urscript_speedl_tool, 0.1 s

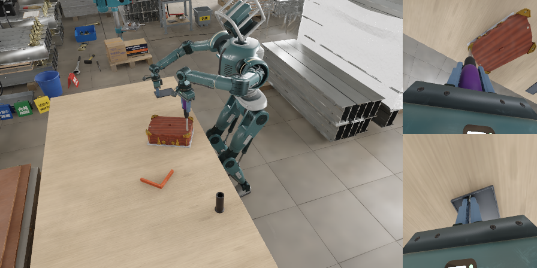R -354 1170 1866, 0 100 0, -25 0 97, 6. L -99 899 1283, 0 100 0, -60 0 80, 34. Base. Camera 1185, -1 65 76, 100 2 0

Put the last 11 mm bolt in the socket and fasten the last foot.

speedl(in_tool([-0.019, 0.004, -0.041, -0.01, -0.03, 0.33]), a=5) # right
rq_move(255) # right
speedl(in_tool([0.000, 0.000, 0.000, 0.00, 0.00, 0.00]), a=5) # left
rq_move(255) # left
set_base([0.000, 0.000, 0.00])
